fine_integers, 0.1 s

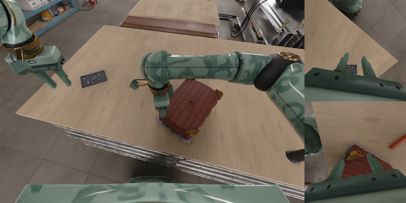R 423 -39 110, 2 -13 -99, 100 7 1, 68. L 450 320 221, 0 0 -100, -18 98 0, 39. Base. Head 0 56. Camera 168 0 527, 56 0 -83, 0 -100 0
42349,-3936,11008,20678,22229,-1228,6778,45029,31976,22086,-2852,31278,-38,3884,0,0,0,7,9780

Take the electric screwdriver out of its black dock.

42301,-3921,12758,20651,22239,-1247,6778,45029,31981,22080,-2851,31278,-40,3884,2,17,0,25,9765
